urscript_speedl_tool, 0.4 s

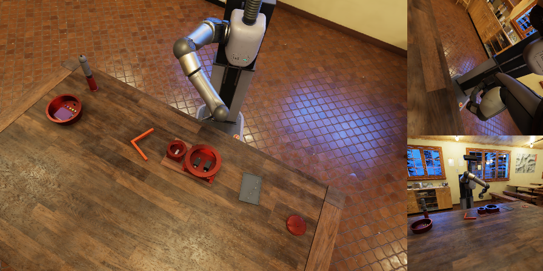R 144 1037 729, 0 100 -1, -3 1 100, 0, tips 15 34 90, 16 45 91, 6 37 56, -8 35 50. Base. Camera 1168, 9 85 52, 100 -10 0

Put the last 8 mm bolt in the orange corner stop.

speedl(in_tool([0.012, -0.003, 0.003, 0.00, -0.01, -0.10]), a=5)
rq_move(255)
set_thumb([0.000, 0.000, 0.000])
set_index([0.000, 0.000, 0.000])
set_middle([0.000, 0.000, 0.000])
set_ring([0.000, 0.000, 0.000])
set_base([0.000, 0.000, 0.000])
